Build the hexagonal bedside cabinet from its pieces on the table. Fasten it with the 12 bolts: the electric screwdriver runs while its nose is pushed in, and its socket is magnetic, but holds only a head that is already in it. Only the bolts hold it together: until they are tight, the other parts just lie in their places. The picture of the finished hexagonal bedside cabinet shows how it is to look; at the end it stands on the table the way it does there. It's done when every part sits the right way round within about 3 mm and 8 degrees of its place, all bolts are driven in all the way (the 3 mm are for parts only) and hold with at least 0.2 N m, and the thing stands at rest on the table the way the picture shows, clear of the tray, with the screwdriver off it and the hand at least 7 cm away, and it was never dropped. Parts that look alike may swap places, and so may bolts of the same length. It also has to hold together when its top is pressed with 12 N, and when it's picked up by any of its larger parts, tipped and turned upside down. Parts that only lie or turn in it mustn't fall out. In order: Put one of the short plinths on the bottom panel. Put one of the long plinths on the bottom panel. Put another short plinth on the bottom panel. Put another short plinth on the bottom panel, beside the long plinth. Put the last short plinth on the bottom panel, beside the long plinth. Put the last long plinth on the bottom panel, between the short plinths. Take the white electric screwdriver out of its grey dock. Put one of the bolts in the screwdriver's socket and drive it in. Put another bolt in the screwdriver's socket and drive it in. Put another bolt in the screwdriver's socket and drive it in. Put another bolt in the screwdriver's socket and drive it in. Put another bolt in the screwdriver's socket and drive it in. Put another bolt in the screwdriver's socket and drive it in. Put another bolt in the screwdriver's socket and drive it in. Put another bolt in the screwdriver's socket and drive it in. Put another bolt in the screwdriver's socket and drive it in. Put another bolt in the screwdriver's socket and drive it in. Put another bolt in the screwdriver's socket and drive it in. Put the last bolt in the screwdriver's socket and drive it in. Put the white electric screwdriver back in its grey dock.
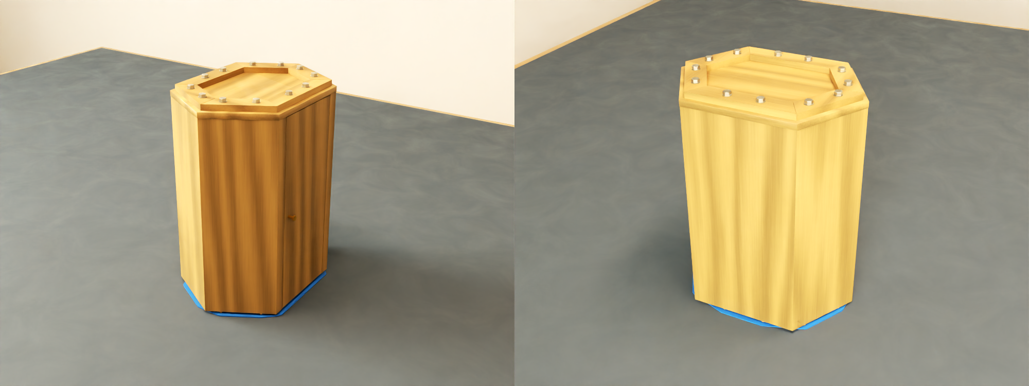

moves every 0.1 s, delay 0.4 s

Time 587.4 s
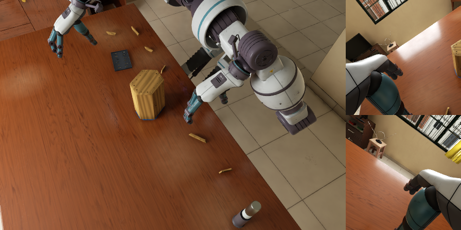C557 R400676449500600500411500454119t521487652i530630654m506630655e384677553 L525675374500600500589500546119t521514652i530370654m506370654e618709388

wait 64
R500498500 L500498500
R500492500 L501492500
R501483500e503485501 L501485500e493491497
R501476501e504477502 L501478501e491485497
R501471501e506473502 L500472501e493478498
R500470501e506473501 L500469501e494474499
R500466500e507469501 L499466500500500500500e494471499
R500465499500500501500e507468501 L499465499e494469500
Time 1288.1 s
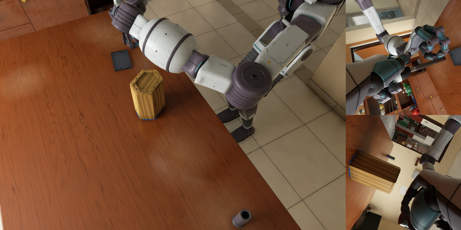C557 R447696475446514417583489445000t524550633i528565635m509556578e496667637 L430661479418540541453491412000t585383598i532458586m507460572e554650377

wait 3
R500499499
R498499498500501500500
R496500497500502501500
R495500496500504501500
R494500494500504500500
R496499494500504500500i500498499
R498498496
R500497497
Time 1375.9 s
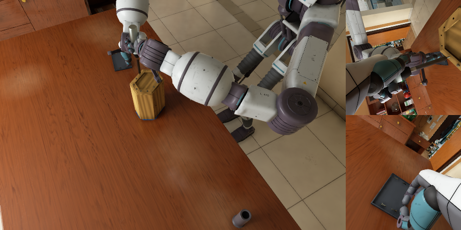C557 R437745500500600502470498596000t524544633i527572636m509554593e466630564 L446672443412539526468493405000t585383597i532458586m507460572e584657358

hold
L500501499
hold
hold
hold
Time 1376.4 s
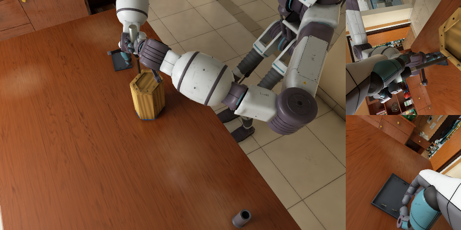C557 R437745500500600502470498596000t524544633i527572636m509554593e466630564 L446672444412539526468493405000t585383597i532458586m507460572e584657358

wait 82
R499503500498500500500
R498508501495500499500
R497514502492501498500
R497518502491501497500e500522523
R498517502493501498500 Le501497499
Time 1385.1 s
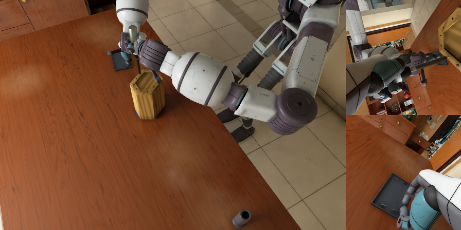C557 R437745500500600502470498596000t524544633i527572636m509554593e466630564 L445672443412539526469493405000t585383597i532458586m507460572e584657358

R499513501e500516510
R499506499499499500500
R501506501500498500500
R498501502500493500500
R498500504500488500500
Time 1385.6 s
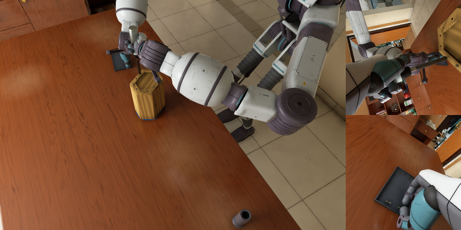C557 R435752500503599490472510595000t524544633i527572636m509554593e466637572 L445673444412539526469493405000t585383597i532458586m507459572e584658358

R498500504502484501500
R498501503503482502500e501499505
R499501502505482503500e501505507
R498501503505482504500
R499503503505482504500
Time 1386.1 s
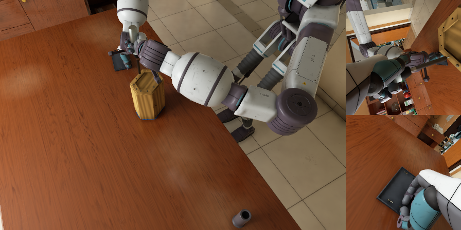C557 R435754501505599491461510591000t524544633i527572636m509554593e466638574 L445672443412539526469493405000t585383597i532458586m507459572e584657358

R498501502503482504500e501502509
R499501502502484503500e502510516
R498500503501487501500
R498496502500492500500i500501500
R500493500i500500501
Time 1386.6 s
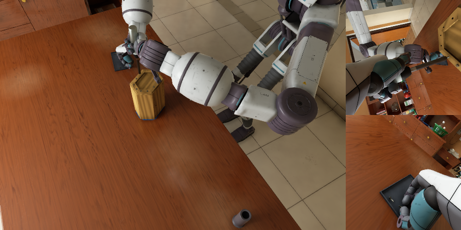C557 R434755502501600500433500574000t524544633i527572635m509554593e466638576 L445672443412539526469493405000t585383597i532458586m507459572e584657358

R502487499t500501500i500499500m500500499
R503482500t500503499i501497499m500500497
R503480500t500505498i501495497m500499496
R502484501500500500500t500501500i499500500m500500501
R501491501i499502501
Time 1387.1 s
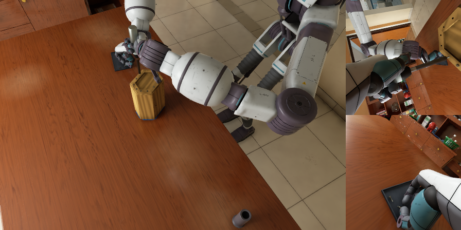C557 R433753503499600501422499562000t524544633i527572636m509554593e467639582 L445672443412539526468493405000t585383597i532458586m507459572e584657358

R500496500
hold
hold
hold
hold
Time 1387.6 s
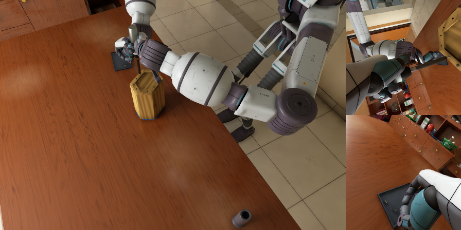C557 R434745503499600501422498562000t524547633i527571635m509554593e468635585 L446672443412539526469493405000t585383597i532458586m507459572e584657358

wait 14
L501501500
L501504500
L500507500
L500507500
L500508500
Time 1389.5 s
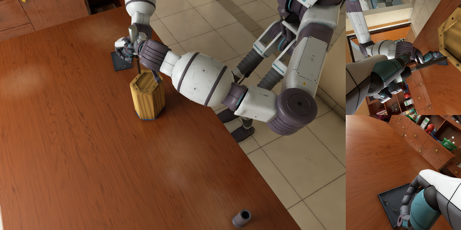C557 R434745503499600501422498562000t524546633i527571635m509554593e468635585 L445672443412539526469493405000t585383597i532458586m507459572e584657358

hold
hold
hold
hold
hold
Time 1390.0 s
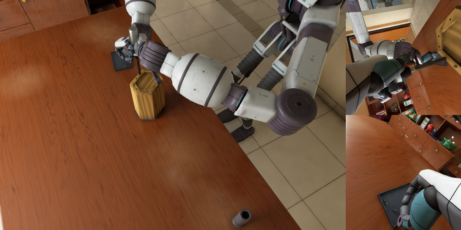C557 R434745503499600501422498562000t524546633i527571635m509554593e468635585 L446674443412540526469493405000t585383597i531458586m507459572e584658358

hold
hold
hold
Le502511502
hold
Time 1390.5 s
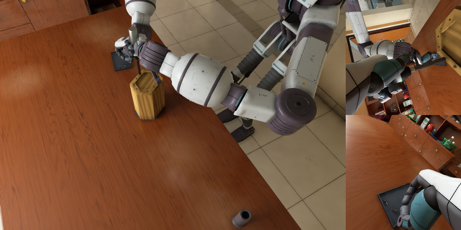C557 R434745503499600501422498562000t524546633i527571635m509554593e468635585 L445674444412540526469493405000t585383597i531458586m507459572e584658358

R499502499500498500500
R499506499500495500500 L501505499
R497510497500492500500
R496514495500489500500
R496515494500488500500 L500505499
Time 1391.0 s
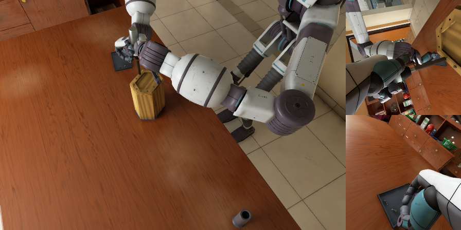C557 R434745503499600501422498562000t524546633i527571635m509554593e468635584 L445674444412540526468493405000t585383597i531458586m507459572e584660359

R497514496500490500500
R498511498500494500500
R499509499
R499506500499499501500 L501505500
R499504500
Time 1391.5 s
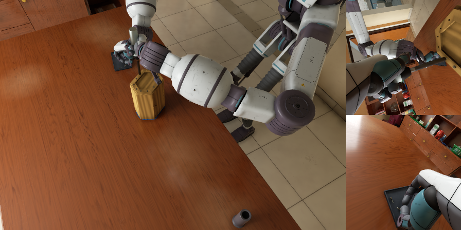C557 R433750501499600501413498550000t524546633i527571635m509554593e468637584 L445675443412540526469493405000t585383597i531458586m507459572e584660359

hold
hold
L500505499
hold
hold
